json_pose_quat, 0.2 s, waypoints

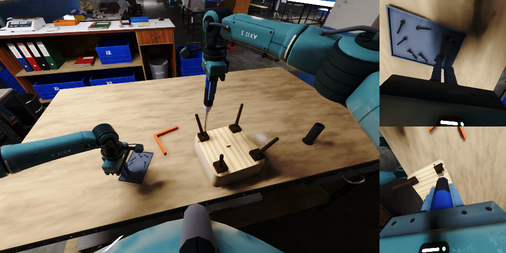R 589 -50 288, 0 1 -100, 98 17 1, 31. L 431 269 22, 0 -1 -100, -100 4 0, 8. Base. Head 2 43. Camera 112 3 576, 73 3 -68, 4 -100 0
{"right": {"position": [0.589, -0.050, 0.288], "rotation": [0.002, -0.642, -0.766, -0.005], "gripper": 0.031}, "left": {"position": [0.431, 0.269, 0.022], "rotation": [0.002, 0.694, -0.720, 0.003], "gripper": 0.008}, "base": [0.000, 0.000, 0.000], "head": [0.036, 0.752]}

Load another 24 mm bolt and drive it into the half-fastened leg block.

{"right": {"position": [0.589, -0.049, 0.289], "gripper": 0.000}, "left": {"gripper": 0.009}, "head": [0.039, 0.752]}
